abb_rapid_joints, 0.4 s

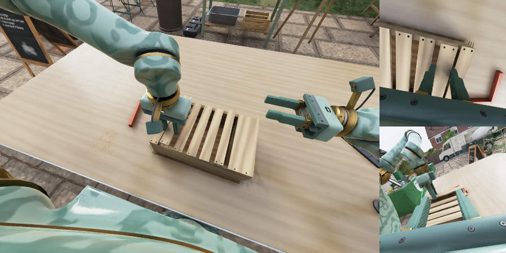R joints 54 56 -48 112 -45 54 -85, 473 -100 201, 0 100 0, 99 0 -17, 50. L joints 135 36 -122 133 -101 76 -116, 389 143 111, -1 0 -100, 4 100 0, 27. Torso joints 200. Base. Head 18 57. Camera 197 22 459, 52 17 -84, 31 -95 0
T_ROB_R: MoveAbsJ [54.3,56.3,-47.8,111.9,-45.3,53.8,-85.2], vmax, fine, tool0;
T_ROB_R: g_MoveTo 50.3;
T_ROB_L: MoveAbsJ [135.4,35.5,-122.0,132.7,-100.8,76.3,-115.7], vmax, fine, tool0;
T_ROB_L: g_MoveTo 27.3;
Set_torso [199.8];
Set_base [0.0,0.0,0.0];
Set_head [18.0,56.9];

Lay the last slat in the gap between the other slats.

T_ROB_R: MoveAbsJ [54.2,56.3,-47.7,111.9,-45.2,53.9,-85.3], vmax, fine, tool0;
T_ROB_L: MoveAbsJ [134.1,35.1,-122.8,132.6,-102.4,75.3,-114.5], vmax, fine, tool0;
T_ROB_L: g_MoveTo 0.0;
Set_base [0.1,0.0,0.0];
